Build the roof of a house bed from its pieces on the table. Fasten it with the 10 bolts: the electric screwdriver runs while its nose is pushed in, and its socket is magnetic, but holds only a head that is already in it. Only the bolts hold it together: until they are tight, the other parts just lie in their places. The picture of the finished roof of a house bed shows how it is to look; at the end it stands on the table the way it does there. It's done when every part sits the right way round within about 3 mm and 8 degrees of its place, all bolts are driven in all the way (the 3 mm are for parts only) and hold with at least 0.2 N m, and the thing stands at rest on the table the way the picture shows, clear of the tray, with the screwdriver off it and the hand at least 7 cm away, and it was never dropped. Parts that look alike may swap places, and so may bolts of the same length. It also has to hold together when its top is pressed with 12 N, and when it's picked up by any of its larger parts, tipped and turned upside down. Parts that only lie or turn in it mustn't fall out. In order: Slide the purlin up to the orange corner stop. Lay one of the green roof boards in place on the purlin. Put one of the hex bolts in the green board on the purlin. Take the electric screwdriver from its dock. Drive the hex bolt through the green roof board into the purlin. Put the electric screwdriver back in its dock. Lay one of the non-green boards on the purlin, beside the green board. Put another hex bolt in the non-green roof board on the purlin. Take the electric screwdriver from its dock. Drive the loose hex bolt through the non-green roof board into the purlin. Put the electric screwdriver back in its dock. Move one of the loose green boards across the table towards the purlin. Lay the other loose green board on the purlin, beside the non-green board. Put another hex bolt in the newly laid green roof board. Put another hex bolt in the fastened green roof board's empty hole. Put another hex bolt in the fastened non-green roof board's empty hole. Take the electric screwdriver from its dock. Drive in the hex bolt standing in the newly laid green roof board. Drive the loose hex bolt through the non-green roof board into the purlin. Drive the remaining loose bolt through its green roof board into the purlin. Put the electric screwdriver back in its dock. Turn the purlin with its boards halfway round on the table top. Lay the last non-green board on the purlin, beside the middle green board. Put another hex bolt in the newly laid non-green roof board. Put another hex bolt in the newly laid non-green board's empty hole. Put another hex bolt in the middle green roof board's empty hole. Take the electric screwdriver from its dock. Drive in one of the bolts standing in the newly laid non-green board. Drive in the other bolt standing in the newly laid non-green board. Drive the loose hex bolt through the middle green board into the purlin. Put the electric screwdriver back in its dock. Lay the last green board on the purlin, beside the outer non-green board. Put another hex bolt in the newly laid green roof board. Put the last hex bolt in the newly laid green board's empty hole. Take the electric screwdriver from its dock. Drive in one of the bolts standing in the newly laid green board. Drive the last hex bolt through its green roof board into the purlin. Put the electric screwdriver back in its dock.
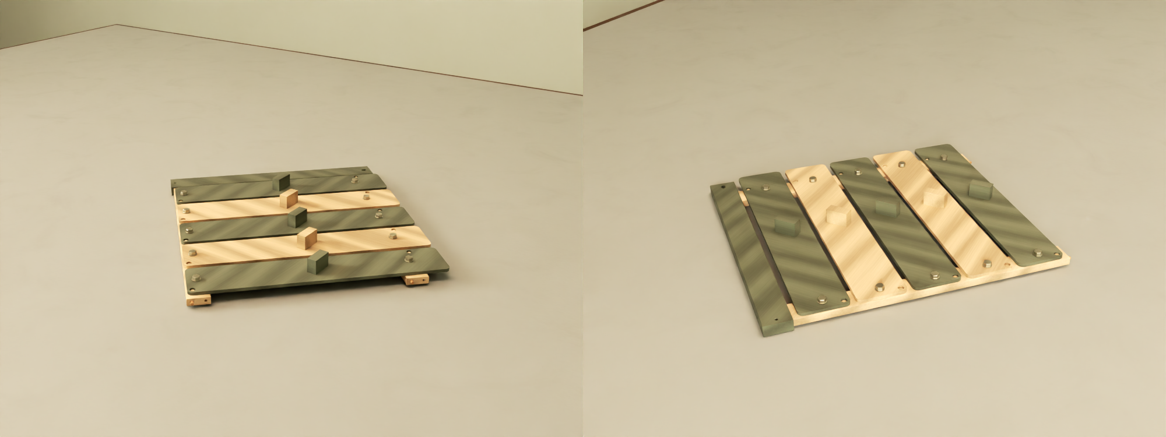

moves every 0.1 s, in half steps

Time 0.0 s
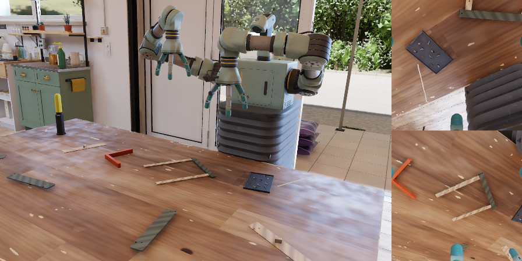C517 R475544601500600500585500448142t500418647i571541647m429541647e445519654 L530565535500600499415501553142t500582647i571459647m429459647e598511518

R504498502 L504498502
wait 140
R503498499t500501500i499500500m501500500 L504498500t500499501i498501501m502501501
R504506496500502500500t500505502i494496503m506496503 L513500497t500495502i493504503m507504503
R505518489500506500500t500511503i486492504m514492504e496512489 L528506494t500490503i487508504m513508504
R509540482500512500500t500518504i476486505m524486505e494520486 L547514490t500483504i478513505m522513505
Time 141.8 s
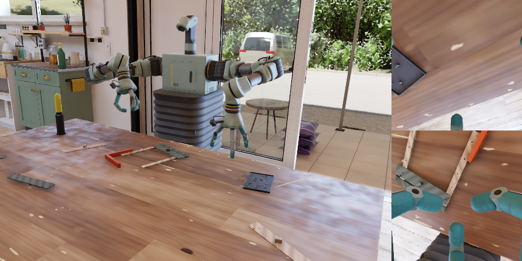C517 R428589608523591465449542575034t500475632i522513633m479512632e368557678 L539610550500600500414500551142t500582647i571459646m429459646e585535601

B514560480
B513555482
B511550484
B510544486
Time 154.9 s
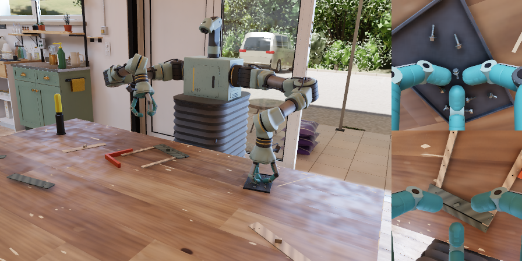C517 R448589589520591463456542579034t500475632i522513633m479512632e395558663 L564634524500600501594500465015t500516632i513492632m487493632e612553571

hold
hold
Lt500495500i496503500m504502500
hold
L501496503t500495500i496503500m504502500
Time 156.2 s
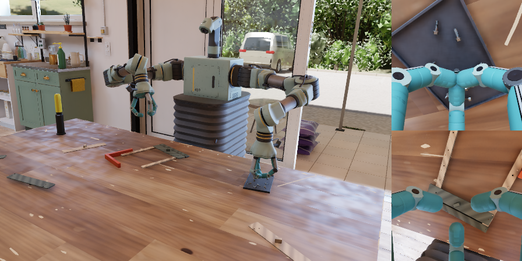C517 R448589589520591463456542579034t500475632i522513633m479512632e395558663 L564629524500600501594500465000t500508633i507496633m493496633e613550572

hold
hold
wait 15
R496498507 L499492502
R493498514502500501500 L499486502
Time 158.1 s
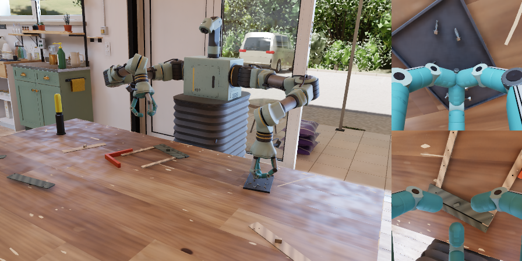C517 R448589589520591463456542579034t500475632i522513633m479512632e395558663 L564629524500600501594500465000t500507634i507496634m493496633e613550571

R486498529505500503500 L496478504
R479498541507500504500 L493470510497504501500
R469498556511500505500 L478468520497512501500
R463498569512500506500 L462472535500520500500
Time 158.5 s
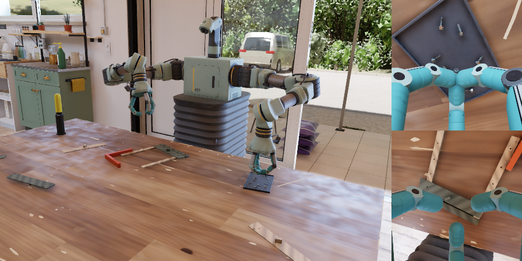C517 R444589596518593467455537581034t500475632i522513633m478512632e392556668 L562624526500600500593500462000t500507634i507496634m493496633e614549572

R457500577513500509500 L441480551500530500500
R455504580516500508500 L426488563500538500500i496503497
R453504579516500508500 L417494570500544500500
R456502579516500508500 L416498574502546501500e455492477
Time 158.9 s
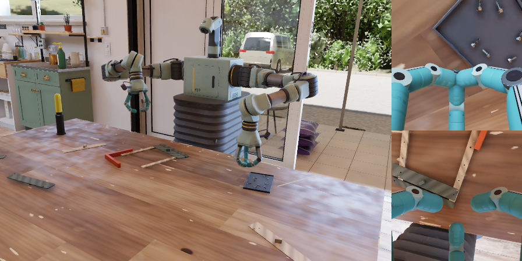C517 R436590610513596476453527584034t500475632i522513633m478512632e388552679 L549622536500600500582500442000t500507634i507496634m493496633e610548570

R457502581516500508500 L416500574502548501500
R457502581516500508500 L416500574500548500500
R454502582516500508500 L413500575500548500500
R454500582515500510500 L410500576500546500500
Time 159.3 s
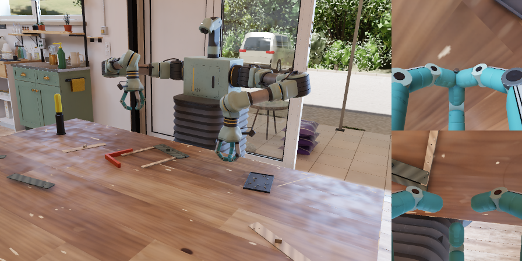C517 R427591626508599486452516586034t500475632i522513633m478512632e385549691 L533623550500600500560500420000t500507634i507496634m493496633e600546565

R455498580515500510500 L410502576502546501500
R457500577516500508500 L412502577502546501500
R463500569514500507500 L411500574499546502500e407496480
R468498558512500506500 L411500574499546502500
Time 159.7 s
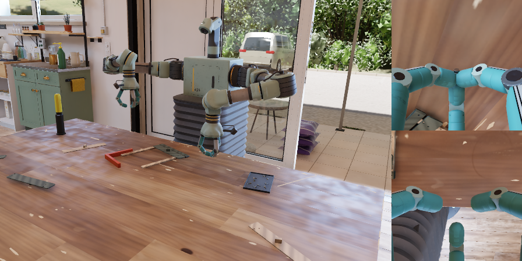C517 R419591640503600495451505587034t500475632i522513633m478512632e383546703 L516623564500600500533500406000t500507634i507496634m493496633e585546561

R477498545509500505500 L412500572500546500500
R486496529505500503500 L413500570502548501500
R494500517504500502500 L414502569502548501500
L416502569499546502500
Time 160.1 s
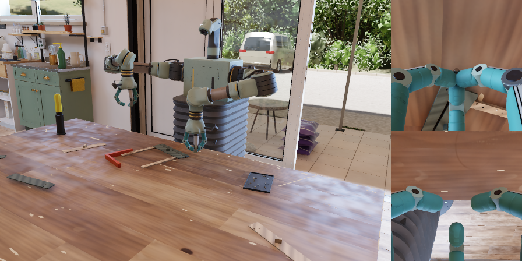C517 R415591647501600500451501587034t500475632i522513633m478512632e383546708 L499624578500600501502501400000t500507634i507496634m493496633e565546559

L418502569499544502500
R502496501 L424506567500542500500
L436514555502536501500
L452522543502528501500
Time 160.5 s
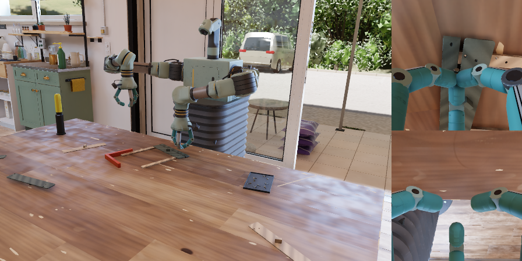C517 R415591647500600500451500587034t500475632i522513633m478512632e383546708 L484626590501600500475500403000t500507634i507496634m493496633e546547562

L471524526499518502500
L488522514499508502500
L499516506
hold
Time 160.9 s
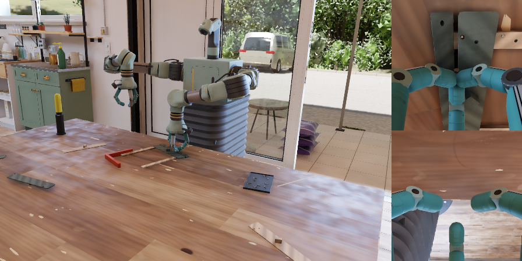C517 R415591647500600500451500587034t500475632i522513633m478512632e383546708 L480630593500600500467500405000t500507634i507496634m493496633e541550563

L502502501
hold
hold
hold
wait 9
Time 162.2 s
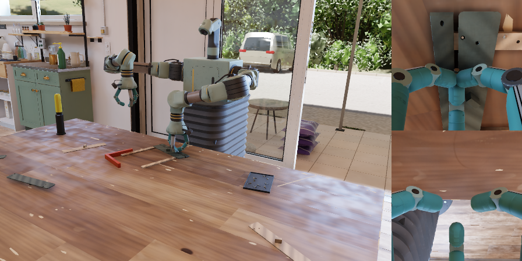C517 R415591647500600500451500587034t500475632i522513633m478512632e383546708 L480631593500600500468500405000t500507634i507496634m493496633e541550563

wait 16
L503500499
L505504498
L505504498498500499500
L505504498
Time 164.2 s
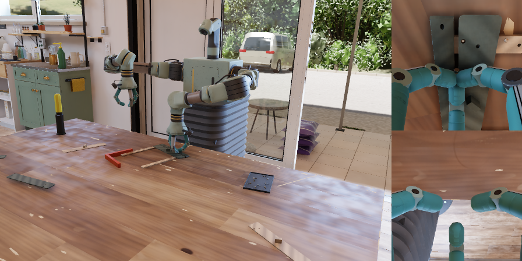C517 R415591647500600500451500587034t500475632i522513633m478512632e383546708 L481632593500600500468500405000t500507634i507496634m493496633e541551563

hold
L502502501t500498498i497502498m503502498
L502500501t500499499i499501499m501501499
Lt500502500i502499500m497498500
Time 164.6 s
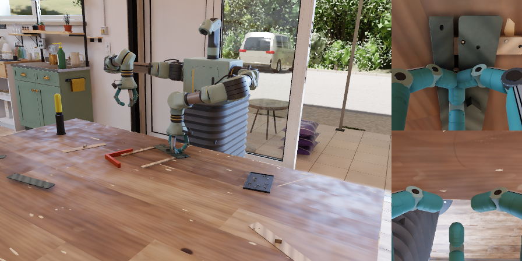C517 R415591647500600500451500587034t500475632i522513633m478512632e383546708 L481632593500600500468500405000t500507633i506497633m494497632e541551563

Lt500504500i504498500
hold
Li502499500
hold
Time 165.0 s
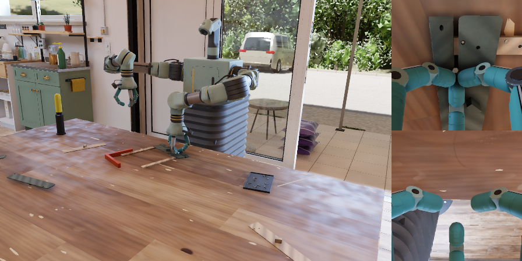C517 R415591647500600500451500587034t500475632i522513633m478512632e383546708 L481632593500600500468500405004t500510633i509495633m492495633e541551563

hold
L504498502
L505498503
hold
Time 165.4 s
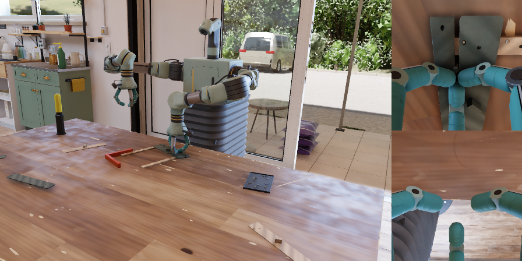C517 R415591647500600500451500587034t500475632i522513633m478512632e383546708 L481632593500600500468500405005t500510633i509495633m491495633e541551563

L505496503
L505496503
hold
Lt500503500i503498500m497498500
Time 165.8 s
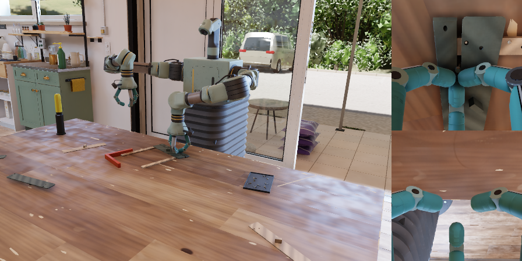C517 R415591647500600500451500587034t500475632i522513633m478512632e383546708 L481632593500600500468500405005t500511633i509495633m491495633e541551563

hold
Li502499500
hold
Lt500502500i502499500m498499500
L502494501
L502490501
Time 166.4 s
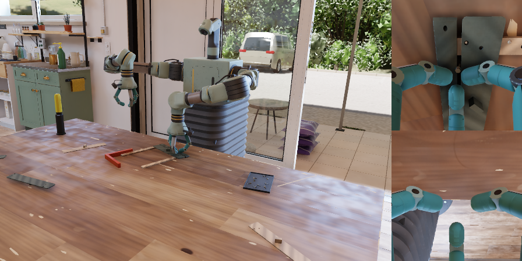C517 R415591647500600500451500587034t500475632i522513633m478512632e383546708 L481632593501600500468500405013t500515633i513493633m488492633e541551563

L500484500
L500478500
L501474498
L503474499
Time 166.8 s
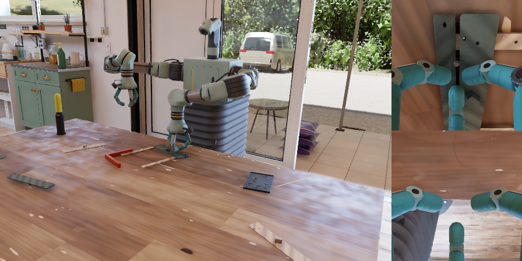C517 R415591647500600500451500587034t500475632i522513633m478512632e383546708 L481629593500600500468500405015t500515633i513492633m487492633e541549563

hold
L502492501
hold
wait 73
L502496501
